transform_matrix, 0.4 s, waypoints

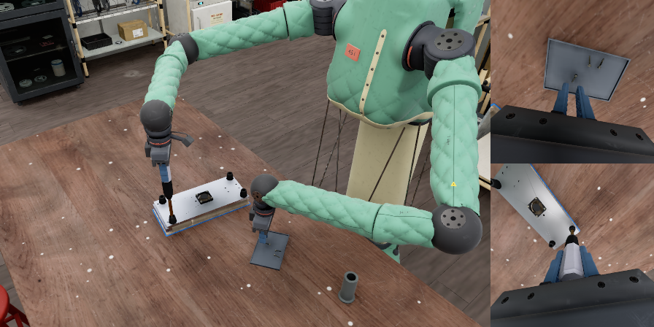R 854 -133 245, 0 0 -100, 55 83 0, 29. L 655 103 34, 0 0 -100, 81 59 0, 15. Base. Camera 1261 790 1061, -48 -62 -62, -79 61 0
right matrix: -0.833 0.553 -0.003 0.854 0.553 0.833 0.001 -0.133 0.003 -0.001 -1.000 0.245; gripper: 0.029
left matrix: -0.587 0.809 -0.004 0.655 0.809 0.587 0.003 0.103 0.005 -0.001 -1.000 0.034; gripper: 0.015
base: 0.000 0.000 0.000

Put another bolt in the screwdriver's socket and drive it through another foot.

right matrix: -0.833 0.553 -0.003 0.853 0.553 0.833 0.001 -0.133 0.003 -0.001 -1.000 0.240; gripper: 0.019
